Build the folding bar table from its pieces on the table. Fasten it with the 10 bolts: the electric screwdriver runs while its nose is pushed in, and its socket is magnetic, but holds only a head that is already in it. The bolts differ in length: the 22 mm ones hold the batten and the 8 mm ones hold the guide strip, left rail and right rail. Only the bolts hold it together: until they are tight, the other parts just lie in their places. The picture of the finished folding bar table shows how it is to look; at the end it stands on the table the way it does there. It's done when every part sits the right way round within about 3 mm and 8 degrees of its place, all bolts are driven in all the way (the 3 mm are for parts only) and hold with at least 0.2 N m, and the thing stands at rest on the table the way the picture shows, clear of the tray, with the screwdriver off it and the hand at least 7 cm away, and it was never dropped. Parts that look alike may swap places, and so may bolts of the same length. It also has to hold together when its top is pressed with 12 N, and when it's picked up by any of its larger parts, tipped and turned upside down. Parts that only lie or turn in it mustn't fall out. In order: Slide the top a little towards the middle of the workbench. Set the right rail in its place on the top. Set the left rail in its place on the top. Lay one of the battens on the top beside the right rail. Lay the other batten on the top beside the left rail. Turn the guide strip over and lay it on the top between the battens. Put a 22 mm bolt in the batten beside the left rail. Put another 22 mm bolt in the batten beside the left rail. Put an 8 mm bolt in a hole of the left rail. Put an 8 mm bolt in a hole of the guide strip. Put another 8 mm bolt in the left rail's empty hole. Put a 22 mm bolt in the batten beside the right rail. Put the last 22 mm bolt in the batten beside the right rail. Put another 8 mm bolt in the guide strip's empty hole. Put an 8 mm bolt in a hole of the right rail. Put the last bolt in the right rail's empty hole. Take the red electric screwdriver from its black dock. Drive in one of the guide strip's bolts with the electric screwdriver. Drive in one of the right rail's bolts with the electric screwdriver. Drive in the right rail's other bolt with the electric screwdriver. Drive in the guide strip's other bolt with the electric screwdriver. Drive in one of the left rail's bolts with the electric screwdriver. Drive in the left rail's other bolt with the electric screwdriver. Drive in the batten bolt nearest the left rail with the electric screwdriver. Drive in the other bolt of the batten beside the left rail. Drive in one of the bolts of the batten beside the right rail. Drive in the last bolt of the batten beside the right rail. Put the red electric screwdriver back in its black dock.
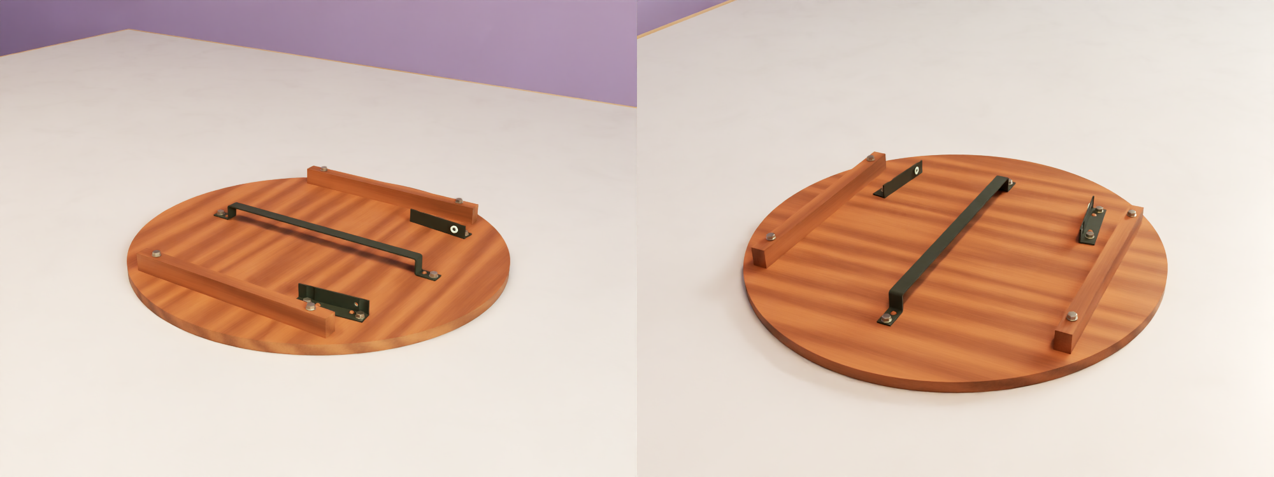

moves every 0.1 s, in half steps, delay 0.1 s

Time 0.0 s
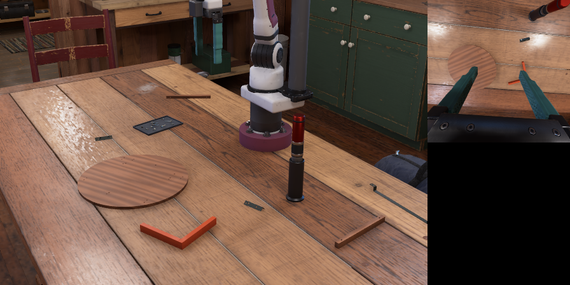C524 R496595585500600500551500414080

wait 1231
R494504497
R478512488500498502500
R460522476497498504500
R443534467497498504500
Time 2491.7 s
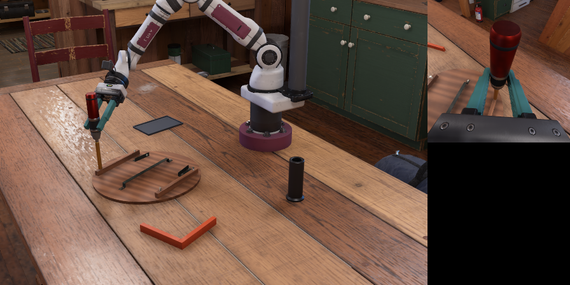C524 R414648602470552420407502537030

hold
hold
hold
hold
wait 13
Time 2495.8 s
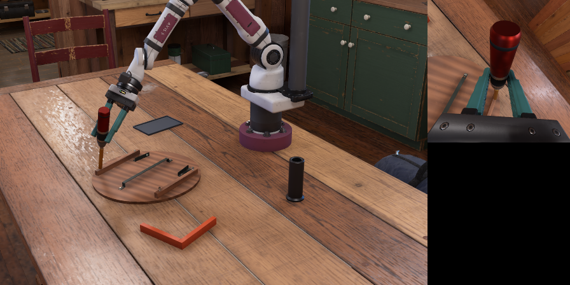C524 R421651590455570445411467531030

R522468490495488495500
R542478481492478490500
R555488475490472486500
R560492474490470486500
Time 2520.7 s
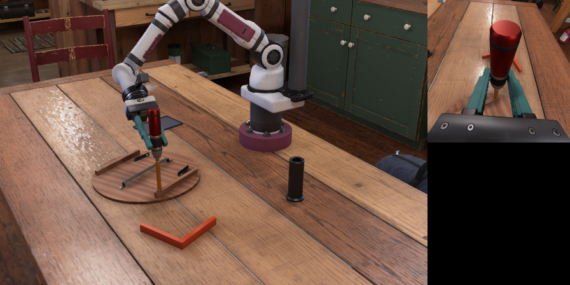C524 R463647569540553425411501454030

hold
hold
hold
hold
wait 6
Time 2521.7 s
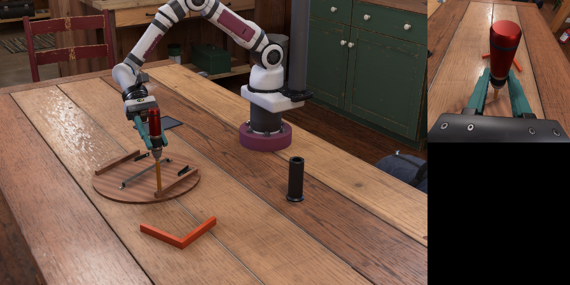C524 R463647569540553425411501454030

hold
hold
hold
hold
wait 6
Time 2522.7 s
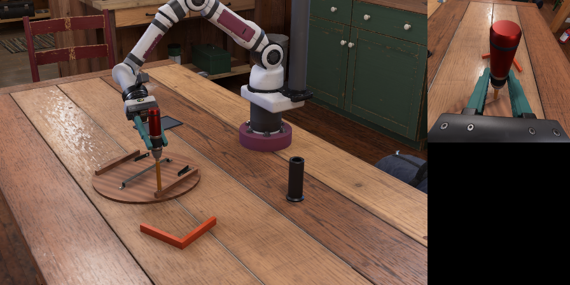C524 R463647569540553425411501454030

R500506500
hold
hold
R502504498
hold
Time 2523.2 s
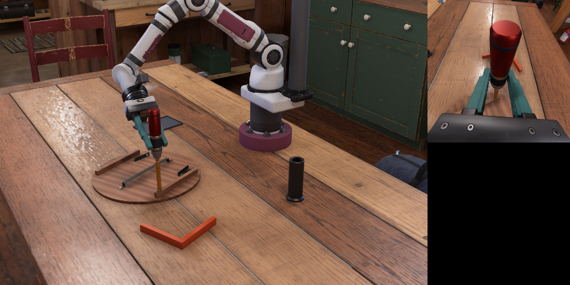C524 R463647569540553425411501454030

hold
hold
hold
R500506500
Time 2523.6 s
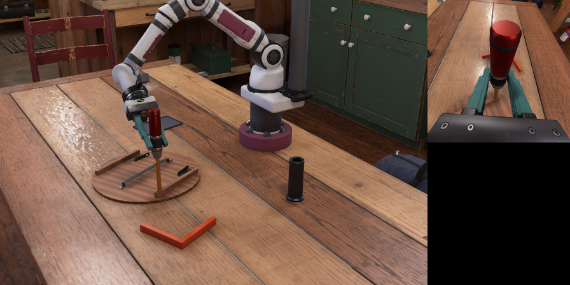C524 R463648569540553425411500454030

hold
hold
hold
R500504498
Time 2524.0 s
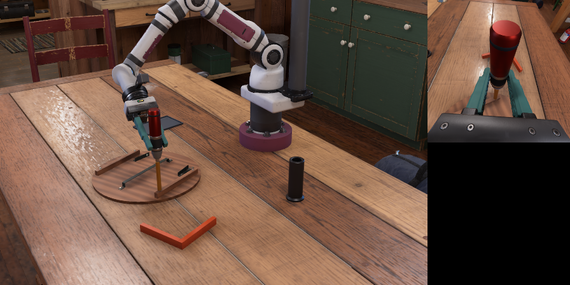C524 R463648569540553425411501454030

hold
hold
hold
hold
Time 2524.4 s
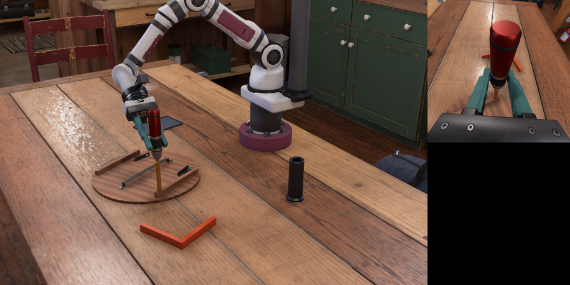C524 R463648569540553425411501453030

hold
R502506498
hold
R500504500
